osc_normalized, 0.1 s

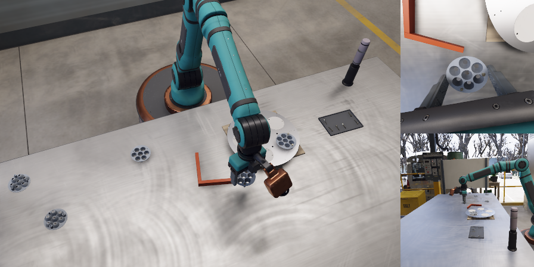R 786 222 86, 2 0 -100, -57 82 -1, 74. Base. Camera 1384 87 1046, -63 -1 -78, -2 100 0

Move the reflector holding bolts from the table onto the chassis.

[-0.091, 0.062, 0.007, -0.003, -0.004, -0.112, -0.24, 0.000, 0.000, 0.000]
